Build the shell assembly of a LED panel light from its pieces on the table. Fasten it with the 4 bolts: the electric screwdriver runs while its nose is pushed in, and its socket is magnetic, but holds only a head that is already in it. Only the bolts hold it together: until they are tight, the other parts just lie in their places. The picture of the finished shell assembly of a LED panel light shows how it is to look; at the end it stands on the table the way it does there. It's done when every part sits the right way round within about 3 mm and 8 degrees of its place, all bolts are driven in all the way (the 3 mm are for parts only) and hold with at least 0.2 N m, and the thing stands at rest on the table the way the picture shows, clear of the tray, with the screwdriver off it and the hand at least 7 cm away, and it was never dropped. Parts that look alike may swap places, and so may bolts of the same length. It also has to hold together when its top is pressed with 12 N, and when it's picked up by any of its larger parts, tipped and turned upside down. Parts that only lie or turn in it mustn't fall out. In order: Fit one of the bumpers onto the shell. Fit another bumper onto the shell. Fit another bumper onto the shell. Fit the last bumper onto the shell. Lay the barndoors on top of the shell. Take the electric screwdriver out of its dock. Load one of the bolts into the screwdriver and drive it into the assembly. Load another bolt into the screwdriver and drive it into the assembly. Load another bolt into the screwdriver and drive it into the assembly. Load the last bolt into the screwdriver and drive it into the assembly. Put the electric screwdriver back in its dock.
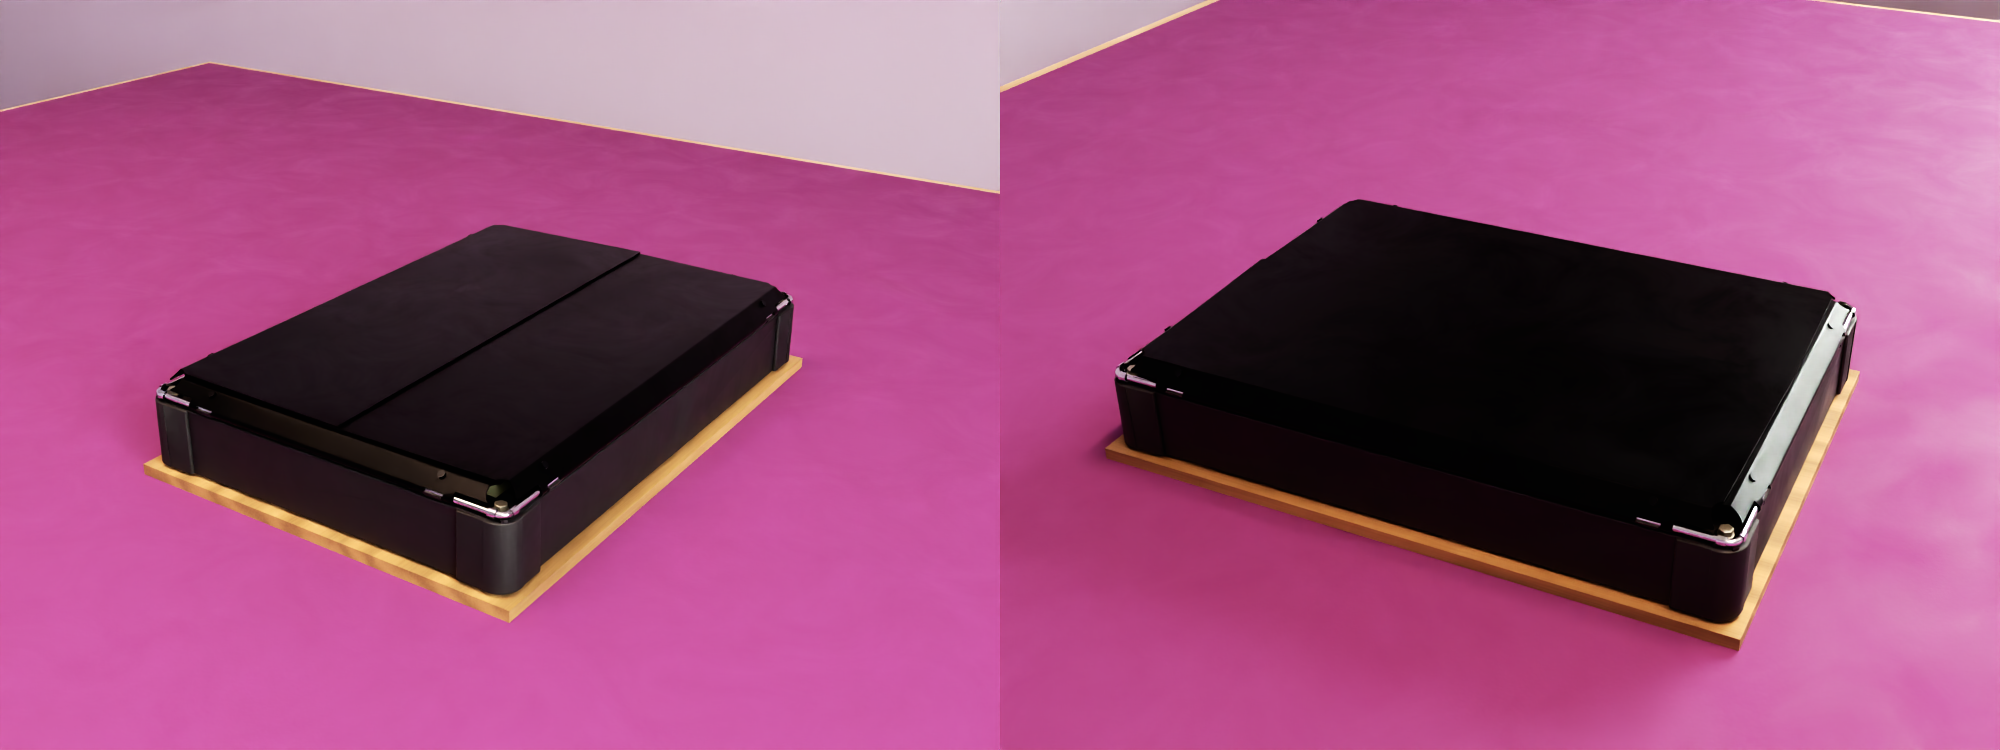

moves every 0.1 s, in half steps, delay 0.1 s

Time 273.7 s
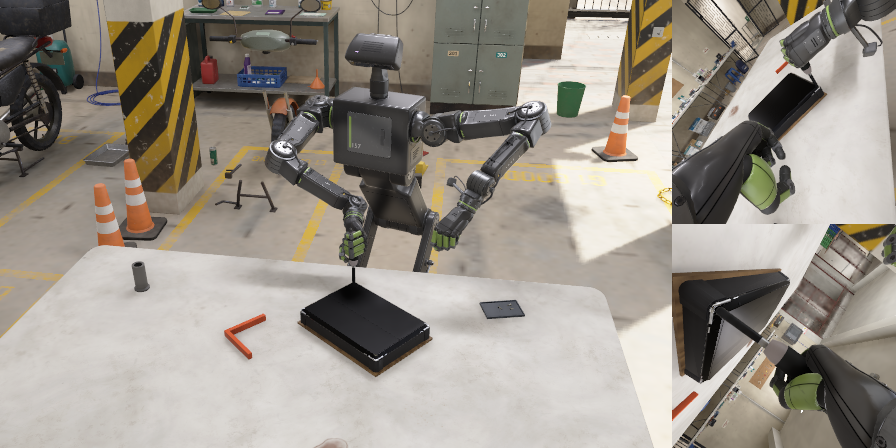C528 R495744654433511426574508434000t535562603i520536569m505534570r491531565l478531561e448701737 L573747665500600500584500554002t517466606i518440608m506456574r490460566l479461559e643666723

R503506507
hold
R502508504
hold
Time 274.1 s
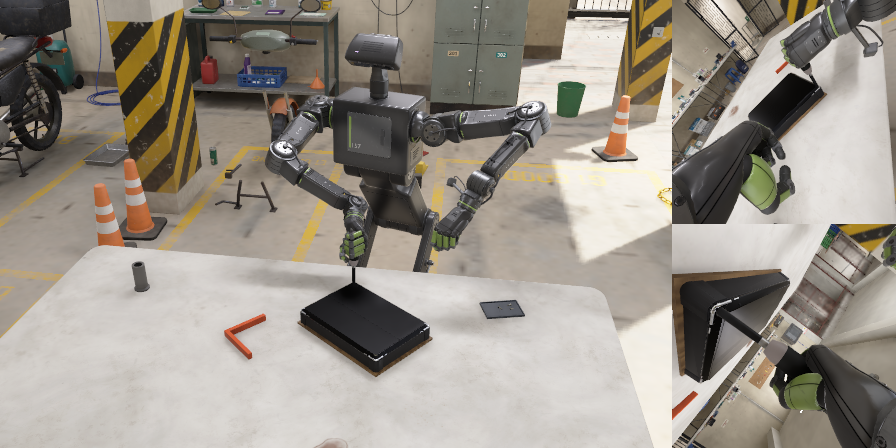C528 R495744654433511426574508434000t535562603i520536569m505534570r491531565l478531561e448701737 L573747665500600500584500554002t517466606i518440608m506456574r490460566l479461559e643666723

hold
hold
Rr500511484
hold
